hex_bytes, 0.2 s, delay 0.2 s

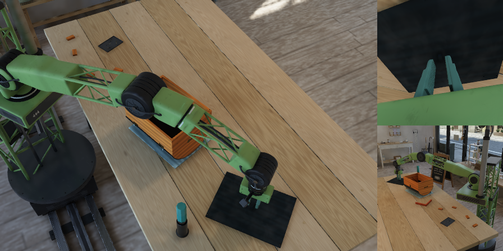R 234 1344 711, 0 100 -1, -91 0 42, 24. Base. Camera 1368, -1 77 63, 100 1 0

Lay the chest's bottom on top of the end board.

8007FF84D800800800C57800800800
